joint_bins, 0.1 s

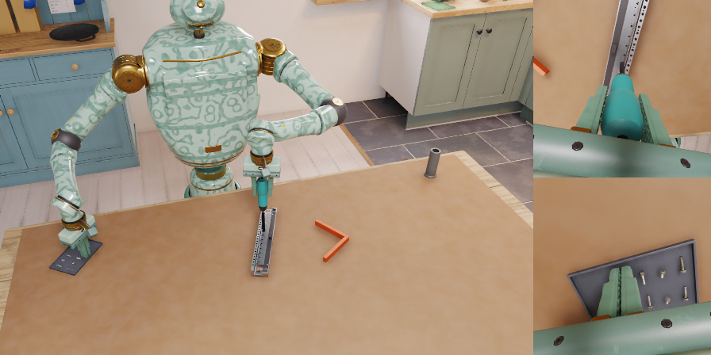R joints 7 51 -9 92 83 -103 -13, 377 -469 15, 0 0 -100, 79 -62 0, 2. L joints 75 30 -77 105 114 -120 93, 441 106 186, 0 0 -100, -35 -94 0, 37. Torso joints 344. Base. Camera 1577 -175 1108, -78 20 -60, 26 97 -1

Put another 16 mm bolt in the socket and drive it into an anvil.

128 131 129 132 132 125 132 6 129 128 128 128 129 128 128 63 128 128 128 128
